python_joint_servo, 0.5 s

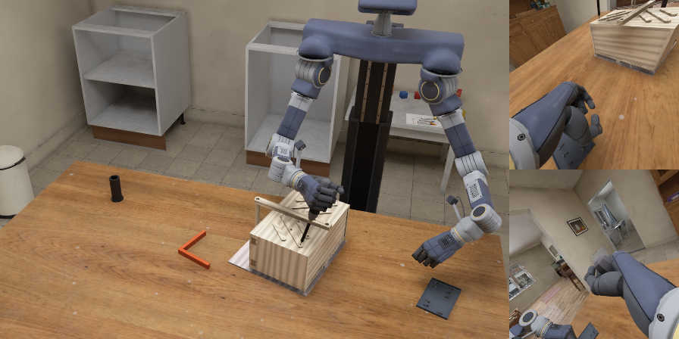R joints 30 30 -41 81 97 -45 0, 576 -12 341, -1 98 -18, 96 6 27, 0, tips 35 64 103, 20 38 68, 5 36 68, -9 33 63, -22 31 61. L joints 61 36 -61 68 75 -82 -47, 460 242 87, -30 -30 -91, -71 70 0, 4, tips 18 -33 106, 18 -61 108, 7 -44 74, -10 -41 66, -22 -39 59. Torso joints 652. Base. Camera 1864 80 1230, -81 -23 -53, -28 96 2
right.servo_j([0.527, 0.522, -0.719, 1.421, 1.689, -0.783, -0.006])
right.gripper.move(0.000)
right.move_thumb(0.035, 0.064, 0.103)
right.move_index(0.020, 0.038, 0.068)
right.move_middle(0.005, 0.036, 0.068)
right.move_ring(-0.009, 0.033, 0.063)
right.move_little(-0.022, 0.031, 0.061)
left.servo_j([1.063, 0.636, -1.063, 1.180, 1.304, -1.432, -0.828])
left.gripper.move(0.004)
left.move_thumb(0.018, -0.033, 0.106)
left.move_index(0.018, -0.061, 0.108)
left.move_middle(0.007, -0.044, 0.074)
left.move_ring(-0.010, -0.041, 0.066)
left.move_little(-0.022, -0.039, 0.059)
torso.move(0.652)
base.move(0.000, 0.000, 0.000)

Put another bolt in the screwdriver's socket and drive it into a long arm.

right.servo_j([0.522, 0.520, -0.721, 1.419, 1.683, -0.779, -0.009])
right.move_thumb(0.034, 0.064, 0.102)
right.move_index(0.021, 0.045, 0.059)
right.move_middle(0.005, 0.044, 0.060)
right.move_ring(-0.010, 0.044, 0.053)
right.move_little(-0.022, 0.042, 0.047)
left.gripper.move(0.005)
left.move_thumb(0.018, -0.032, 0.107)
left.move_ring(-0.010, -0.040, 0.065)
left.move_little(-0.021, -0.039, 0.059)
